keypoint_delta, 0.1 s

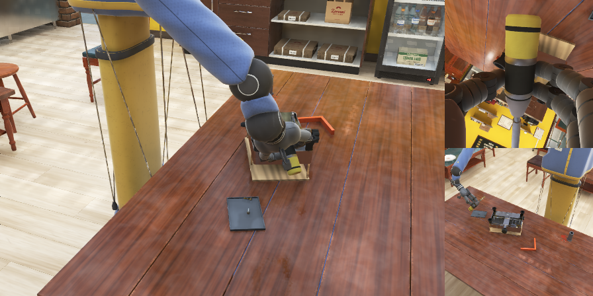R 174 548 996, 32 61 73, -91 40 7, 31, tips 0 -26 176, 15 27 178, -15 27 178. Base. Camera 757, 0 48 87, 100 -1 0

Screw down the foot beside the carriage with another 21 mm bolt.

R502502504487513495517508485t500520493i500483495m500482494 B500500500
